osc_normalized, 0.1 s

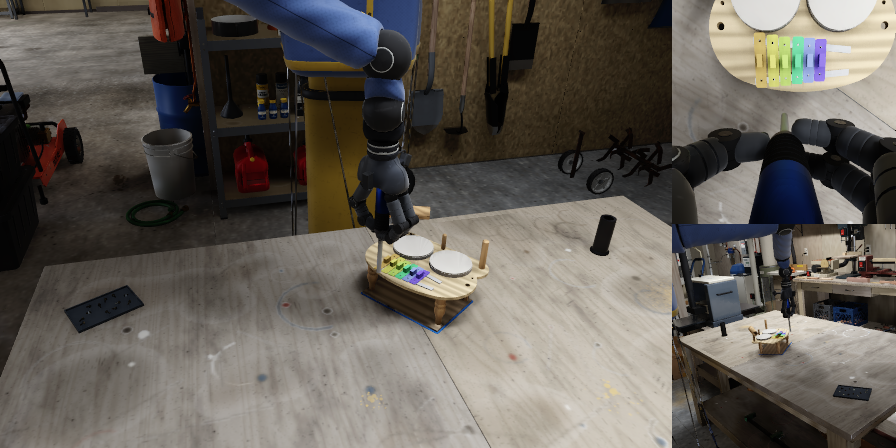R 778 74 215, -3 2 -100, 69 72 0, 15, tips 0 -22 158, 15 15 160, -15 17 160. Base. Camera 1749 15 793, -87 -3 -50, -3 100 0

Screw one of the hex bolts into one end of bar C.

[0.010, -0.142, -0.006, -0.011, 0.004, 0.090, 1.00, 0.000, 0.000, 0.000, 0.000, 0.000, 0.000, 0.000, 0.000, 0.000, 0.000, 0.000, 0.000]
